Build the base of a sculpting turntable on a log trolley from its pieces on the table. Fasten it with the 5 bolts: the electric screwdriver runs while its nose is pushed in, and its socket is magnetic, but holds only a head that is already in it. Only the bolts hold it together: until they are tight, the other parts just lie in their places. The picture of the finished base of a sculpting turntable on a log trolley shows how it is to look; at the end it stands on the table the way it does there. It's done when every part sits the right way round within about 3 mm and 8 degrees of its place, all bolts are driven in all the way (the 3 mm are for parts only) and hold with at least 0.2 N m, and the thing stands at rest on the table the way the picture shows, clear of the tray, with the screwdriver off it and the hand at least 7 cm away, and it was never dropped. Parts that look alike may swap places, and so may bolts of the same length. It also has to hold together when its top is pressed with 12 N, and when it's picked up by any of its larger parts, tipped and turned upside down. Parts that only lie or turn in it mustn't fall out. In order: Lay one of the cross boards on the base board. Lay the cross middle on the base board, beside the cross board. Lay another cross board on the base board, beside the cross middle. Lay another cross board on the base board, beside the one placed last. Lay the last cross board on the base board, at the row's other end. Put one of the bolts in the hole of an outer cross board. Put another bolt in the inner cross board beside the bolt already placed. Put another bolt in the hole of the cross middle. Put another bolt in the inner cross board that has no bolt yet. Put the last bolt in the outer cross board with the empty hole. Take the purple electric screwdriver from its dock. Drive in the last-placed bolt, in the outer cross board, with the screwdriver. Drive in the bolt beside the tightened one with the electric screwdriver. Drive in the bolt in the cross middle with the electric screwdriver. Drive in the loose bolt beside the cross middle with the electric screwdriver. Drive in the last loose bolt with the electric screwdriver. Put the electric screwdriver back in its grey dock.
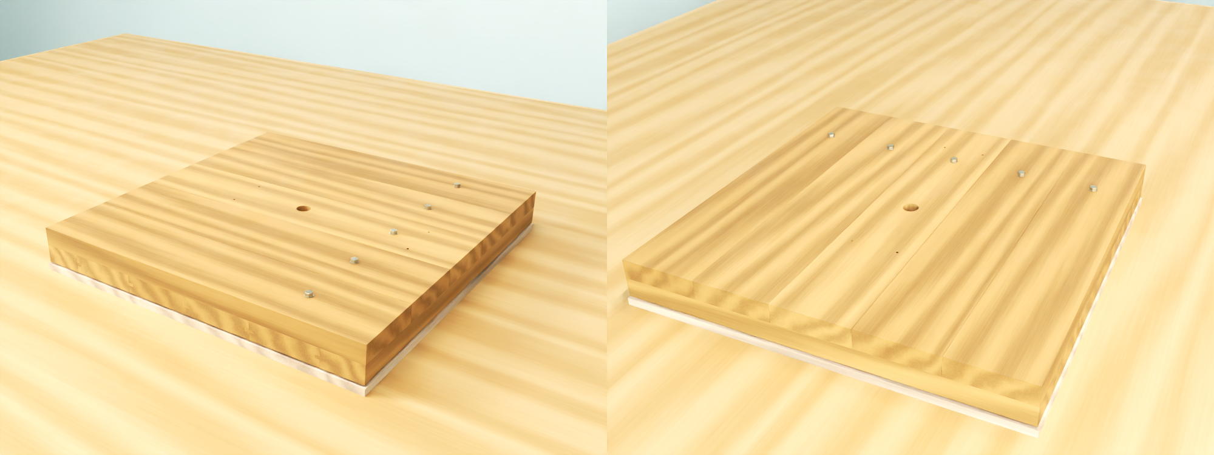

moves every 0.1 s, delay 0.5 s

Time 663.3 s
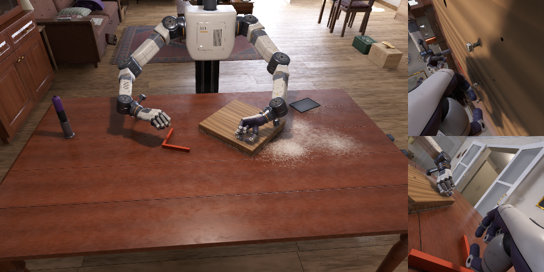C539 R458698507557578475571438467005t518533606i518561608m507544574r490540566l479539560e402668604 L543704492459546421584484448006t517468607i518438607m507456575r490460566l479461560e597658592

hold
hold
hold
hold
hold
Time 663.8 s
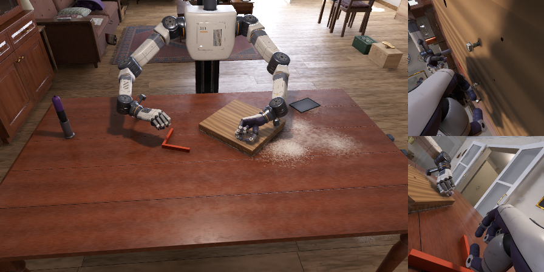C539 R458698507557578475571438467005t518533606i518561608m507544574r490540566l479539560e402668604 L543704492459546421584484448006t517468607i518438607m507456575r490460566l479461560e597658592

hold
hold
hold
hold
hold
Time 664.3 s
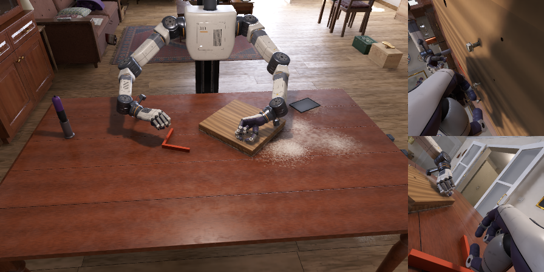C539 R458698507557578475571438467005t518533606i518561608m507544574r490540566l479539560e402668604 L543704492459546421584484448006t517468607i518438607m507456575r490460566l479461560e597658592

hold
hold
hold
hold
hold
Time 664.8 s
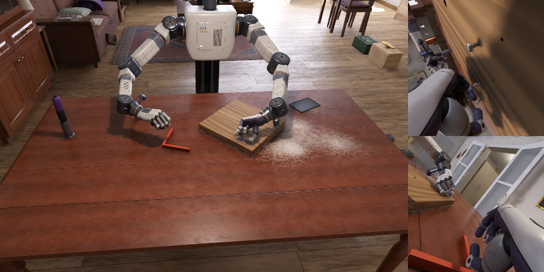C539 R458698507557578475571438467005t518533606i518561608m507544574r490540566l479539560e402668604 L543704492459546421584484448006t517468607i518438607m507456575r490460566l479461560e597658592

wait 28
Rt507504503i500502500m499500502r500500501
Rt530517502i501508500m499505511r499501508l500500502
Rt544533493i502514498m498514523r498509523l498502510
Rt539546478i504512497m499534531r497521530l493513523
Rt517546472i503510498m499528521r498534528l491524526
Rt502529480i503506499m500519510r499527516l490524518
Rm500511503
Rt496505496i501502500r500506502l498507502
Rt498503498l500503501
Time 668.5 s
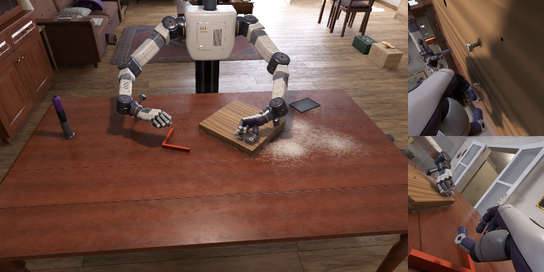C539 R458698507557578475571438467000t557556606i519572606m505553594r489545583l478540567e402668604 L543704492459546421584484448006t517468607i518438607m507456575r490460566l479461560e597658592

hold
hold
hold
hold
hold
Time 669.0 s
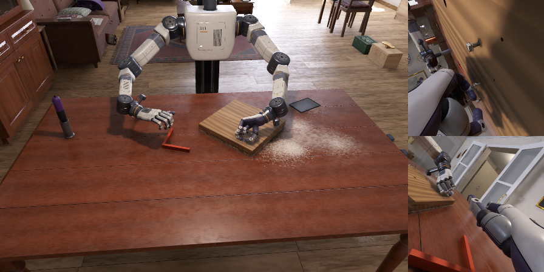C539 R458698507557578475571438467000t565595580i523580605m504583611r487577606l468568591e402668604 L543704492459546421584484448006t517468607i518438607m507456575r490460566l479461560e597658592

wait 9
R499499500500501500500 L500499501
R496495501501503501500 L500496502
R491490503501506501500 L501491504
R485482504502510502500 L503483506
R481476505503513502500 L505474509
R479472506504516503500 L506464510
R479471506504517503500 L505457509
R479470506504517503500 L503451505
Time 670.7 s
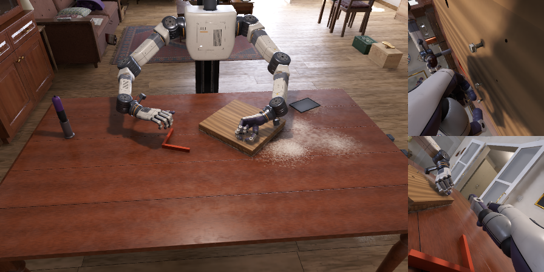C539 R456696507556579474571439465000t565596579i523581605m504584611r487578606l469569591e401668604 L543704492460547421584485448006t517468607i518438607m507456575r490460566l479461560e598658593

R479470505504517503500 L501449502
R478471505504517503500 L500448500
R477471505504517503500 L499448499
R477471506504517503500 L498447498
R478472506504517503500 L497449498
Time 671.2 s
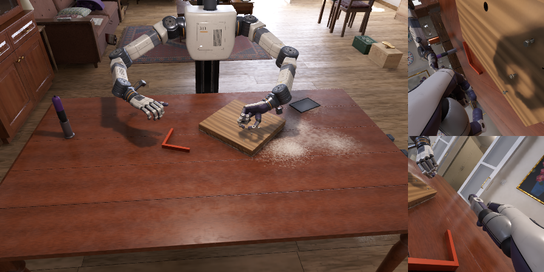C539 R447684509545583466562444445000t565596579i523581605m504584611r487578606l469569591e389660614 L546688496460546421584484448006t517468607i518438607m507456575r490460566l479461560e608651596

R477472505504517503500 L497450497
R476472505504517503500 L497452497
R477472505504517504500 L498452496
R479472505504517504500 L499455497
R479472505504517503500 L500465498
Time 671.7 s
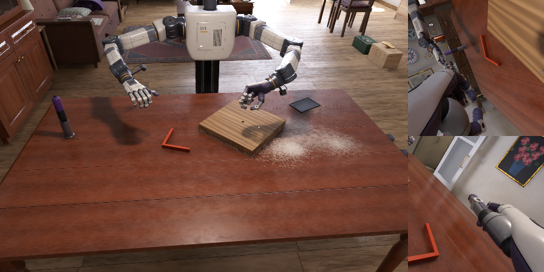C539 R435670512530587461547451426000t565596579i523581605m504584611r487578606l469569591e379645623 L545663496460547421584484448006t517468607i518438607m507456575r490460566l479461560e611638595

R480475504504515503500 L501478499
R484480502503512502500 L501489499
R490488500502507502500
R496494499501504501500
hold
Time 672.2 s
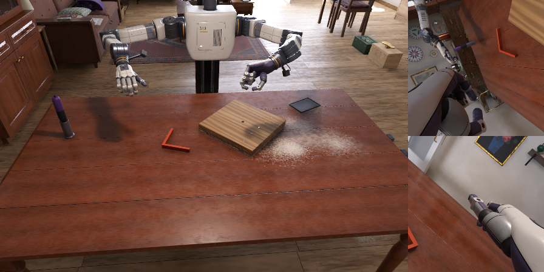C539 R424657514514591461526458413000t565596579i523581605m504584611r487578606l469569591e376638628 L544639495460546421584484448006t517468607i518438607m507456575r490460566l479461560e608626593

R500500500
hold
hold
hold
hold
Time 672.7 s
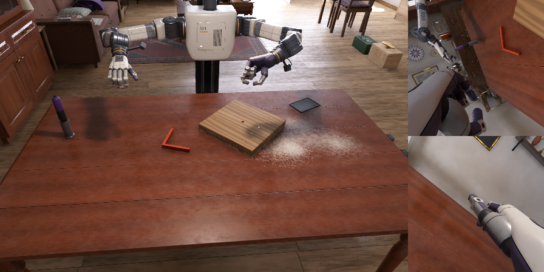C539 R418650515506593463514462408000t565596579i523581605m504584611r487578606l469569591e376635628 L545635494460547421584485448006t517468607i518438607m507456575r490460566l479461560e606623593

hold
Re499496501
R500496500 L500496500
R500488500e499486501 L500489500e500487500
R500480500e500479501 L500479500e500478500
R500472500e500471501 L500472500e500471500
R500469501e500468501 L500469501e500469500
R500467500e500467501 L500468500e500467500
R500470500e500469501 L500470500e501469500
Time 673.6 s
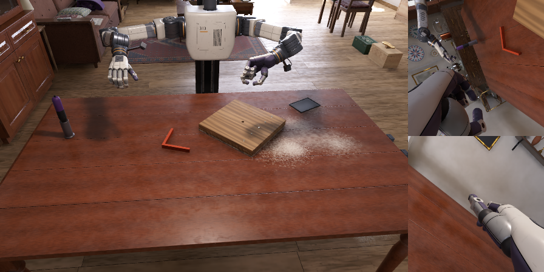C539 R418649515506593463514462408000t565596579i523581605m504584611r487578606l469569591e376634628 L545635494460546421584484448006t517468607i518438607m507456575r490460566l479461560e606623593

R500474500e500474500 L500474500e501474500
R500482500e500482500 L500482500
R500491500 L500491500
hold
hold
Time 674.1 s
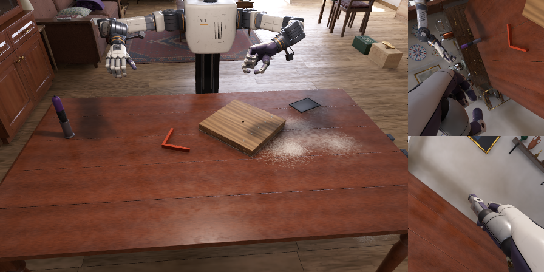C539 R418636515506593463514462408000t565596579i523581605m504584611r487578606l469569591e376621628 L545622494460546421584484448006t517468607i518438607m507456575r490460566l479461560e606610593

hold
hold
hold
L500500500
hold
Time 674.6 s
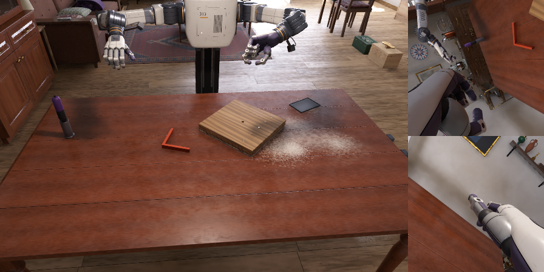C539 R418629515506593463514462408000t565596579i523581605m504584611r487578606l469569591e376613628 L545614495460546421584484448006t517468607i518438607m507456575r490460566l479461560e606602593

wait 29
R498499499499500499500
R492497497499501497500
R483494494498503494500
R473490491496506490500
R464487489494508487500
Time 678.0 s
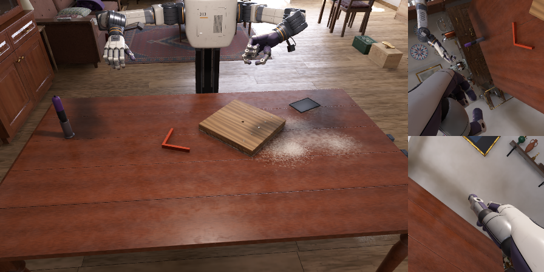C539 R418629515506593463514462408000t565596579i523581605m504584611r487578606l469569591e376613628 L545614494460546421584484448006t517468607i518438607m507456575r490460566l479461560e606602593

R458486488493509485500
R455488489493509485500
R453490490493509484500
R453491491493509484500
R453494493494509484500
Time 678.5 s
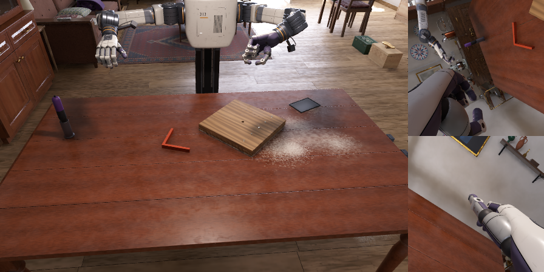C539 R411626512512590459505458410000t565596579i523581605m504584611r487578606l469569591e375614629 L545614494460546421584485448006t517468607i518438607m507456575r490460566l479461560e606602593

R452495495494509484500
R452498497493509485500
R451499499493509485500
R452502501493509484500
R453505503493509484500
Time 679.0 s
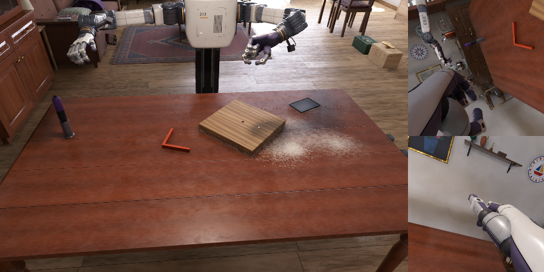C539 R389620507528579446480449416000t565596579i523581605m504584611r487578606l469569591e374615633 L545614494460546421584484448006t517468607i518438607m507456575r490460566l479461560e606602593

R453509506493509484500
R453512508494510484500
R454515510494510484500
R458519510494509484500
R461523512493509485500
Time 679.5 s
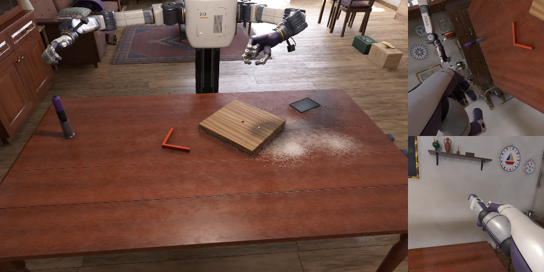C539 R366619506538563433454450427000t565596579i523581605m504584611r487578606l469569591e373616636 L545614494460546421584484448006t517468607i518438607m507456575r490460566l479461560e606602593

R466526513493509485500
R470528515494508485500
R475529515494507486500
R478533515494508486500
R480539516494509485500
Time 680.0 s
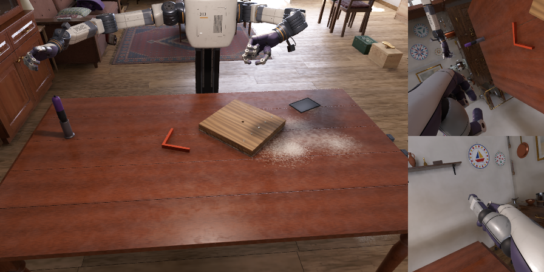C539 R344625510541545421431458441000t565596579i523581605m504584611r487578606l469569591e373620638 L545614495460546421584484448006t517468607i518438607m507456575r490460566l479461560e606602593

R483542518494509484500
R488544520494509484500e514549512
R495545520493509484500
R500545518493509484500
R503540513494508486500e524544506
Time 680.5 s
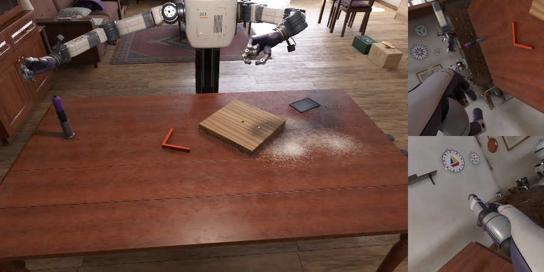C539 R331639517538526411415471455000t565596579i523581605m504584611r487578606l469569591e373631641 L545614495460546421584484448006t517468607i518438607m507456575r490460566l479461560e606602593

R506534506495507488500
R507523496496505492500
R508513487498503495500
R507504482499501498500e510507481
R506501481
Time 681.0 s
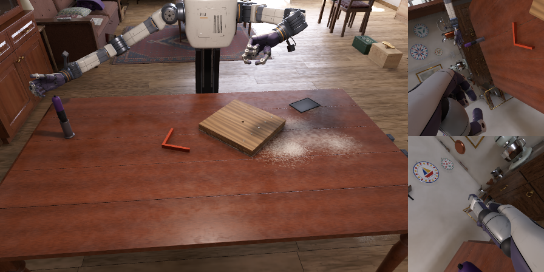C539 R327660526528507404405491471000t565596579i523581605m504584611r487578606l469569591e380654647 L544614495460546421584484448006t517468607i518438607m507456575r490460566l479461560e606602593

R505499484
R503499488e505500487
hold
hold
hold
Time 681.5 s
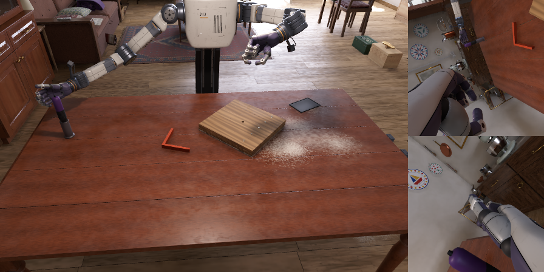C539 R329668522523500403403500477000t565596579i523581605m504584611r487578606l469569591e389665643 L545614494460546421584484448006t517468607i518438607m507456575r490460566l479461560e606602593

hold
hold
hold
hold
hold
hold
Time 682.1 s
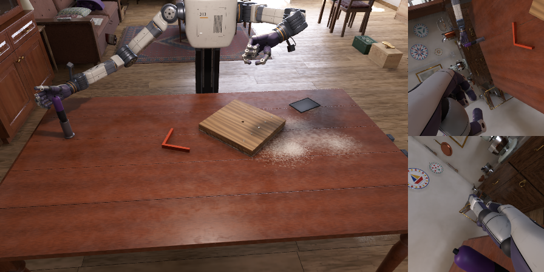C539 R330668518523500403403500477000t565596579i523581605m504584611r487578606l469569591e391666637 L545614494460546421584484448006t517468607i518438607m507456575r490460566l479461560e606602593

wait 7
R502500497
R506500494
R511501488501500500500
R517501482
R520501480
R521502481
R519501485501500499500
R517500488
R512499492500500500500
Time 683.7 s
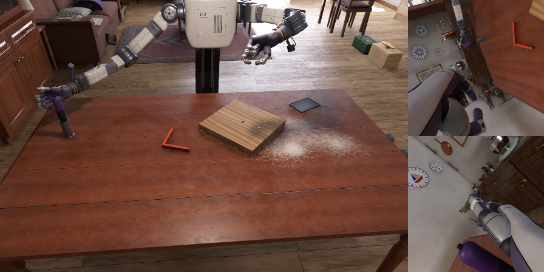C539 R333668515523500403403500477000t565596579i523581605m504584611r487578606l469569591e391666636 L544614495460546421584484448006t517468607i518438607m507456575r490460566l479461560e606602593

R508500495
R504500497
R503501498
Rl499500500
Ri500496498m500496499r500497498
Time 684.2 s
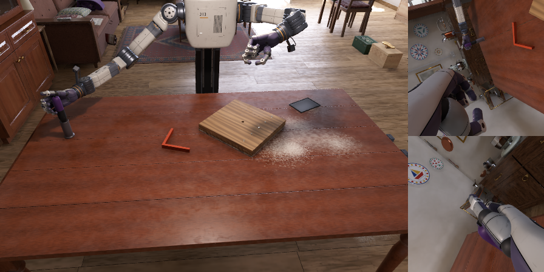C539 R342668507523501403403501477000t565596579i523581605m504584611r487578606l469569591e393666632 L545614494460546421584484448006t517468607i518438607m507456575r490460566l479461560e606602593

Ri499487493m501486492r500487492
Ri499487493m501486492r500487492
Ri500488492m500487491r501488491
Ri500490491m500489490r501490490
Ri500492490m500491489r500491490
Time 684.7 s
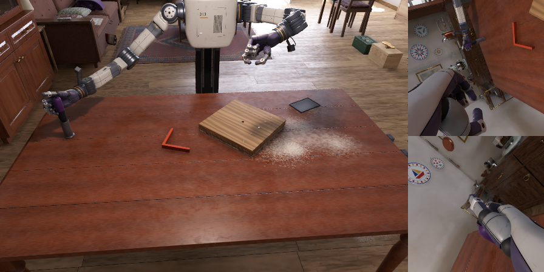C539 R344668506523501403403500477000t565596579i523580605m504583610r487578606l468569591e394667631 L544614495460546421584484448006t517468607i518438607m507456575r490460566l479461560e606602593

Ri500493490m500492489r500493489
Ri500501501m500493489r500500501
Rm500493488
R499500499500500499500i499499499m500500499r501499499l501495496
Ri500499498m500499499r500499498
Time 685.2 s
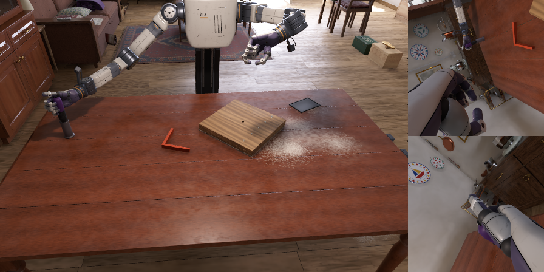C539 R344668506523501403403500477000t565596579i522561592m505562596r488558591l468569591e394667631 L545614495460546421584484448006t517468607i518438607m507456575r490460566l479461560e606602593

R498499499500500497500i500498498m500499498r500498498l501495497
R497499498500500496500i500498497r500498497l501496498
R496499498501500496500m500498497l501496498
R497499498501500496500i500498497m500498497r500498497l501496498
R497499499501500496500i500498497m500498497r500498497l500497498
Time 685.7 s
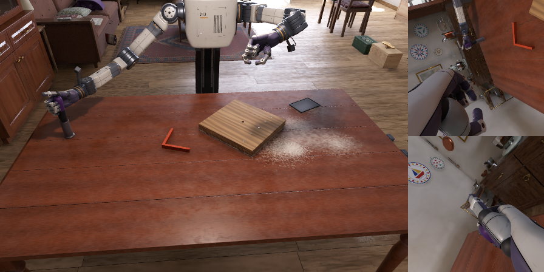C539 R344668506523502403403500477000t565596579i522558588m505556587r488555588l468566589e394666631 L545614495460546421584484448006t517468607i518438607m507456575r490460566l479461560e606602593

R498499499
R499499499500500498500i500498497m500498497
Rr500498497
Rm500498497
Ri500498497m500499496
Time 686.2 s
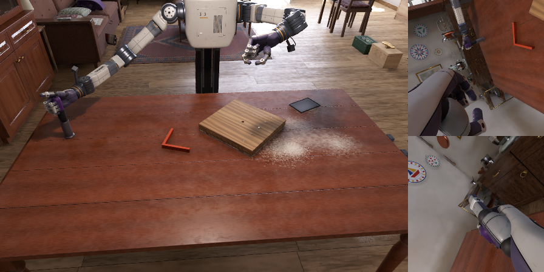C539 R342668505523501403403506477000t565596579i522556586m505554587r488553586l470560585e391663631 L544614494460546421584484448006t517468607i518438607m507456575r490460566l479461560e606602593

Rm500499496
Rr500499497
Ri500498497m500499497
Rr500499497
hold
